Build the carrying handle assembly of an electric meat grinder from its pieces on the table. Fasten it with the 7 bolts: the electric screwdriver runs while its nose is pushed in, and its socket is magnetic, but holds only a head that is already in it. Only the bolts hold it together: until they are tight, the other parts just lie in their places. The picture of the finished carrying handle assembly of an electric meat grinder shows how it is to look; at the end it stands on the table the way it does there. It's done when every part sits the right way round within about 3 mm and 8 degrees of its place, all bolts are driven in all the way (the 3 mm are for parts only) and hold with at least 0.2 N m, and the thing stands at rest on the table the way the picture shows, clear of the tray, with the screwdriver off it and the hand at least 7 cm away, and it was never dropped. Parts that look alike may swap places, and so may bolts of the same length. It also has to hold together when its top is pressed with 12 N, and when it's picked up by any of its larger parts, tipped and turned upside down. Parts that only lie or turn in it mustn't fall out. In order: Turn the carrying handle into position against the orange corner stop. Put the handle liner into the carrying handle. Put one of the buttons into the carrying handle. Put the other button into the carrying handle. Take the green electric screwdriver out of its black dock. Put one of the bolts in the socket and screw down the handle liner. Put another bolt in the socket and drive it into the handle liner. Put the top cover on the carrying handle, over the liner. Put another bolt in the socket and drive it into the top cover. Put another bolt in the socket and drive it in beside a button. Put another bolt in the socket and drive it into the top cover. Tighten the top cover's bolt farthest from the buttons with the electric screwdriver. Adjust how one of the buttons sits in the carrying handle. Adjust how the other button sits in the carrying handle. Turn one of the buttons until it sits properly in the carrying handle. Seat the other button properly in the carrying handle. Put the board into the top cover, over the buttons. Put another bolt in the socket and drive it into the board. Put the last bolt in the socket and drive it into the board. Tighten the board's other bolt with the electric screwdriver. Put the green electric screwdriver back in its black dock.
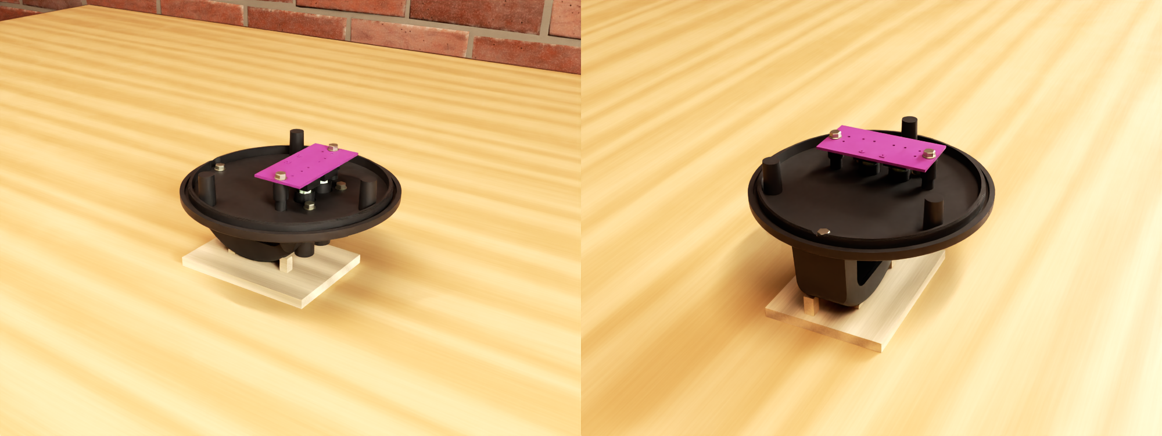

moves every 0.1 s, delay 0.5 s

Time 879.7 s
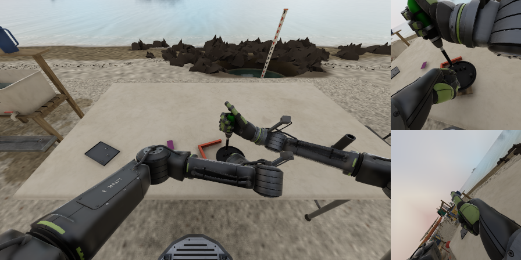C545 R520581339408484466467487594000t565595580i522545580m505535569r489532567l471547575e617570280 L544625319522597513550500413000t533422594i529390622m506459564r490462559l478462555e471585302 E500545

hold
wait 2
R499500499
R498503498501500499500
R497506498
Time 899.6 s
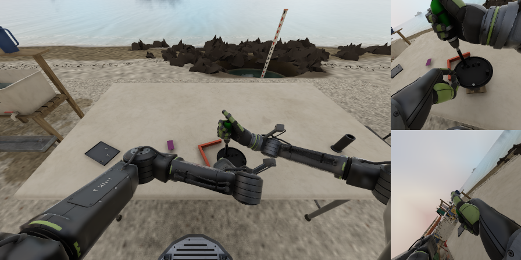C545 R519590339407485465467487593000t564595580i522545580m505535569r489533566l471547575e616575281 L532628316522597513550500413000t533422594i529390622m506459564r490462559l478462555e460588304 E500545

hold
hold
hold
hold
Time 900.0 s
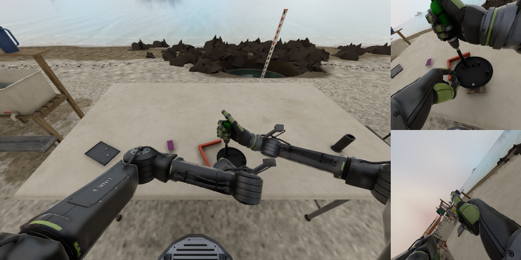C545 R519590339407485465467487593000t564595580i522545580m505535569r489533566l471547575e615575281 L532628316522597513550500413000t533422594i529390622m506459564r490462559l478462555e460588304 E500545

hold
hold
hold
hold
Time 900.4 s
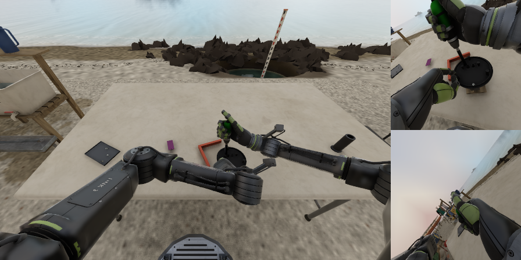C545 R519590339407485465467487593000t564595580i522545580m505535569r489533566l471547575e615575281 L532628316522597513550500413000t533422594i529390622m506459564r490462559l478462555e460588304 E500545

hold
R500502499
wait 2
R500502500
R500503500
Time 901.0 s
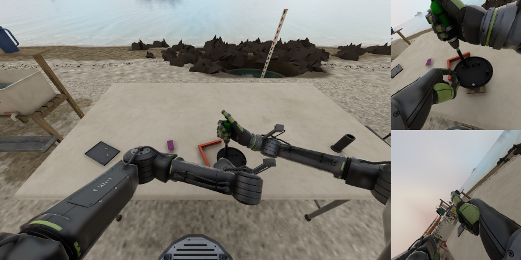C545 R519590339407485465467487593000t565595580i522545580m505535569r489533566l471547575e615575281 L532628316522597513550500413000t533422594i529390622m506459564r490462559l478462555e460588304 E500545

hold
R499503499
R499503499
hold
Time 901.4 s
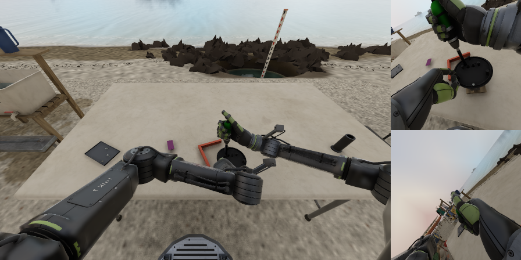C545 R519590339407485465467487593000t565595580i522545580m505535569r489533566l471547575e615575281 L532628316522597513550500413000t533422594i529390622m506459564r490462559l478462555e460588304 E500545

R500503500
hold
hold
hold
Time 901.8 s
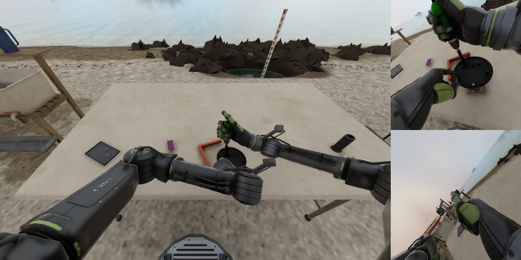C545 R519591339407486465467487593000t565595580i522545580m505535569r489533566l471547575e615575281 L532628316522597513550500413000t533422594i529390622m506459564r490462559l478462555e460588304 E500545

hold
hold
hold
hold
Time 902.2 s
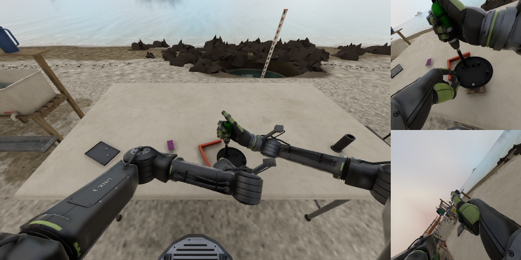C545 R519591339407486465467487593000t565595580i522545580m505535569r489533566l471547575e615575281 L532628316522597513550500413000t533422594i529390622m506459564r490462559l478462555e460588304 E500545

hold
hold
R500503499
hold
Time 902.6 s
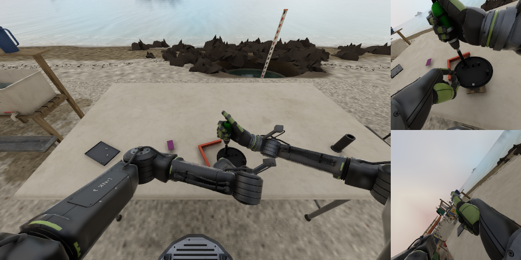C545 R519591339407486465467487593000t565595580i522545580m505535569r489533566l471547575e615575281 L532628316522597513550500413000t533422594i529390622m506459564r490462559l478462555e460588304 E500545

hold
hold
hold
hold
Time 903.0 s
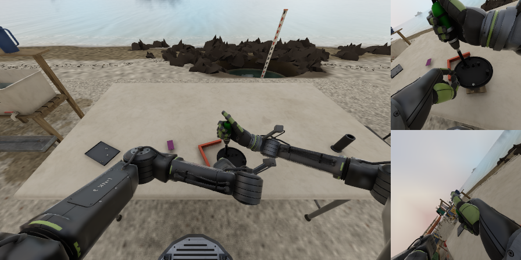C545 R519591339407485465467487593000t565595580i522545580m505535569r489533566l471547575e615575281 L532628316522597513550500413000t533422594i529390622m506459564r490462559l478462555e460588304 E500545

hold
hold
hold
hold
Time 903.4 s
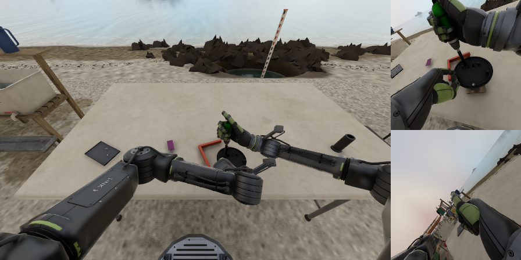C545 R519591339407486465467487593000t565595580i522545580m505535569r489533566l471547575e615575281 L532628316522597513550500413000t533422594i529390622m506459564r490462559l478462555e460588304 E500545

hold
hold
Li500501500
hold
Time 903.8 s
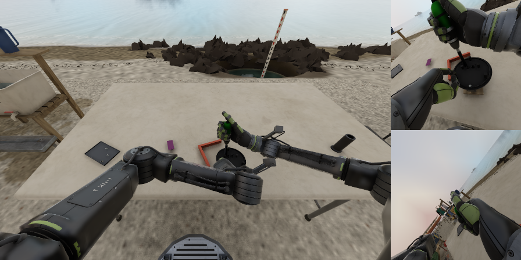C545 R519592339407485465467487594000t566595579i522545581m505535569r489532566l471547575e615575281 L532628316522597513550500413000t533422594i529390621m506459564r490462559l478462555e460588304 E500545

R499502499
hold
hold
hold
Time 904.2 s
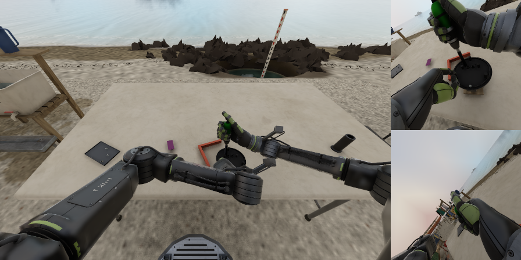C545 R519592339407485465467487594000t566595579i522545580m505535569r489533566l471547575e615575281 L532628316522597513550500413000t533422594i529390621m506459564r490462559l478462555e460588304 E500545

hold
R500502500
hold
hold
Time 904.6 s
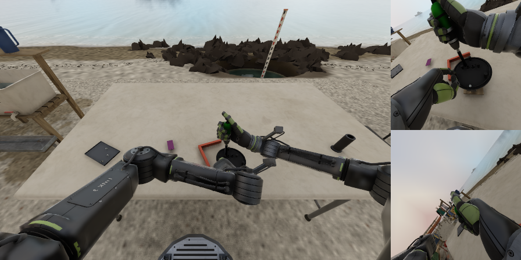C545 R519592339407485465467487594000t566595579i522545580m505535569r489533566l471547575e615576281 L532628316522597513550500413000t533422594i529390621m506459564r490462559l478462555e460588304 E500545

hold
Rr500501499
Rt496501502 Li501504502
Rm500501498 Li500503501
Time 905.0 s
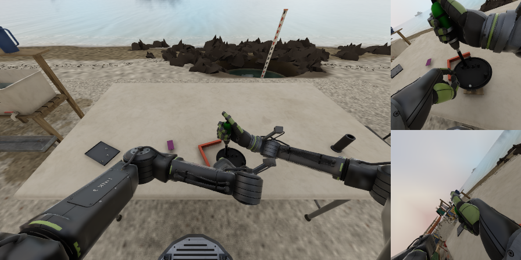C545 R519592339407485465467487594000t566595579i522545580m505535569r489532566l471547575e615576281 L532628316522597513550500413000t533422594i529390621m506459564r490462559l478462555e460588304 E500545

Li500503501
hold
hold
Li499503501
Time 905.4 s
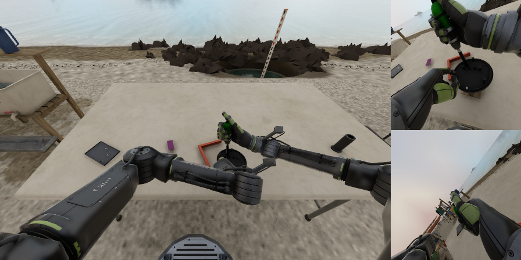C545 R519592339407485466467488594000t566595579i522545581m505535569r489532566l471547575e615575281 L532628316522597513550500413000t533422594i529389621m506459564r490462559l478462555e460588304 E500545

hold
hold
hold
hold
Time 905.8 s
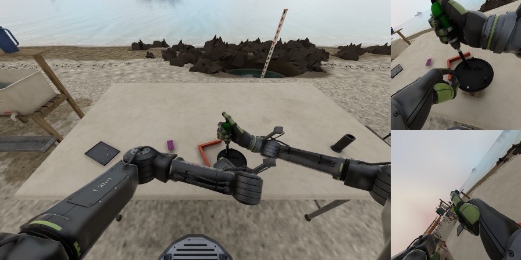C545 R519592339407485466467487594000t566595579i522545581m505535568r489532565l471547575e615576281 L532628316522597513550500413000t533422594i529390621m506459564r490462559l478462555e460588304 E500545

hold
hold
Li499503502
hold
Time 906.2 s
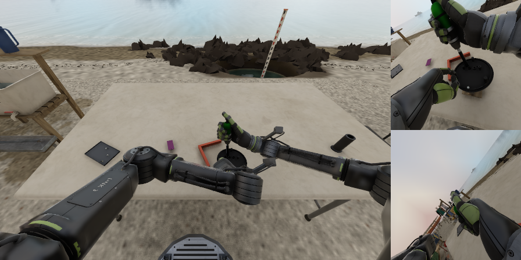C545 R519592339407485466467487594000t566595579i522545581m505535568r489532565l471547575e615576281 L532628316522597513550500413000t533422594i529390621m506459564r490462559l478462555e460588304 E500545

hold
Li500502501
Li500503501
hold
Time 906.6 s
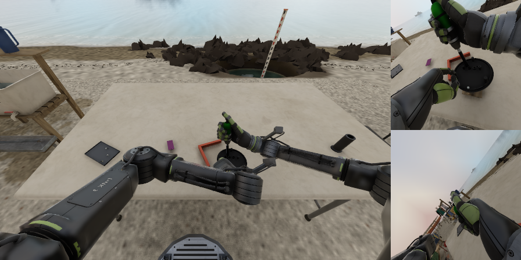C545 R519592339407485466467487594000t566595579i522545581m505535568r489532565l471547575e615576281 L532628316522597513550500413000t533422594i529390621m506459564r490462559l478462555e460588304 E500545

hold
Li500502500
hold
Li500501500
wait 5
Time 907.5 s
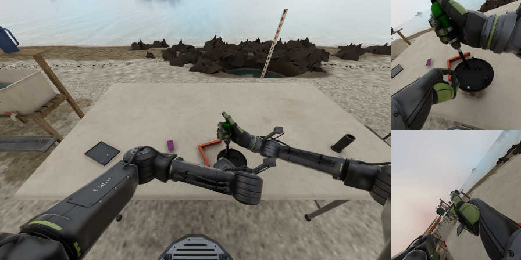C545 R519592339407485466467487594000t566595579i522545581m505535568r489532565l471547575e615576281 L532628316522597513550500413000t533422594i528390621m506459564r490462559l478462555e460588304 E500545

hold
Li501502500
hold
hold
